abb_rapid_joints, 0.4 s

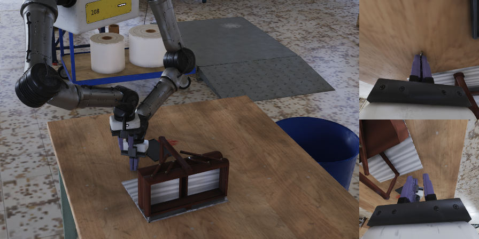R joints 56 39 -108 116 47 -70 -58, 319 -149 213, 0 1 -100, -55 -84 -1, 20. L joints 19 14 -93 79 15 -57 29, 213 -11 15, 9 -14 -99, 84 54 0, 2. Torso joints 600. Base. Camera 1549 -1257 1174, -59 66 -46, 74 67 2
T_ROB_R: MoveAbsJ [56.3,39.2,-108.0,115.9,46.7,-69.6,-57.7], vmax, fine, tool0;
T_ROB_R: g_MoveTo 20.3;
T_ROB_L: MoveAbsJ [19.0,14.0,-92.8,79.4,15.2,-57.2,29.1], vmax, fine, tool0;
T_ROB_L: g_MoveTo 2.0;
Set_torso [599.6];
Set_base [0.0,0.0,0.0];

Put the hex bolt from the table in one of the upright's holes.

T_ROB_R: MoveAbsJ [54.2,35.0,-107.5,114.9,45.1,-71.7,-53.2], vmax, fine, tool0;
T_ROB_L: MoveAbsJ [20.9,15.8,-94.9,86.0,12.5,-62.1,27.8], vmax, fine, tool0;
T_ROB_L: g_MoveTo 3.8;
Set_base [-0.1,-0.1,0.0];
